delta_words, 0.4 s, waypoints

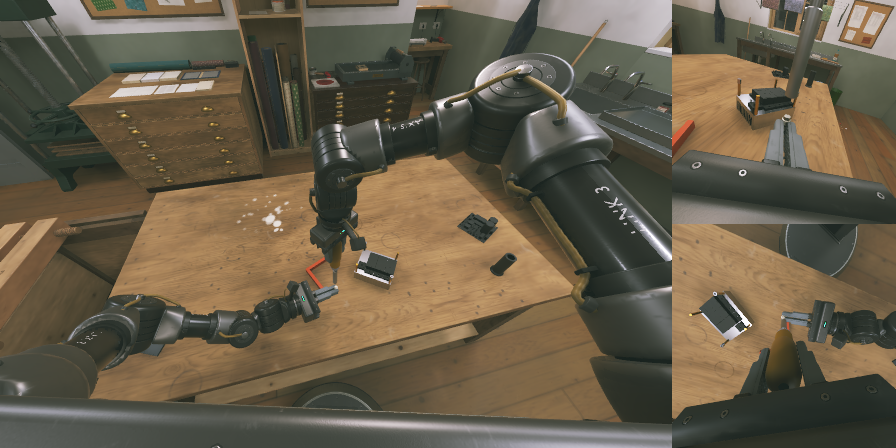R -3 482 329, -1 100 0, -69 0 -72, 34. L -7 689 323, 88 15 44, 45 0 -90, 4. Base. Camera 801, 0 75 66, 100 0 0

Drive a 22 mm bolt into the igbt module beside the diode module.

R right 2 down 9 near 1 tipaway 0 close 34 L right 0 close 4
